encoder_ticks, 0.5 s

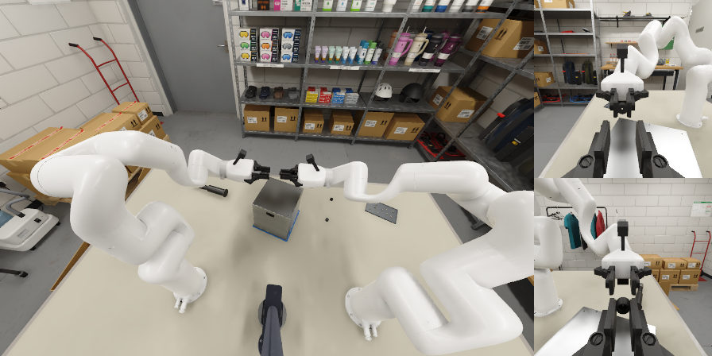R joints 110 -41 -88 139 79 45 -141, 441 -13 1040, 0 100 0, 100 0 0, 15. L joints -80 9 83 140 86 81 -141, 440 81 1041, 0 -100 0, -100 0 0, 30. Camera -81 9 1568, 68 8 -73, 11 -99 0
3303,1579,1043,3625,2946,2559,443,15,1136,2153,2988,3641,3025,2975,443,30

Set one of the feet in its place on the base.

3185,1675,1186,3620,2878,2536,597,9,988,2070,3013,3610,2976,3110,495,30
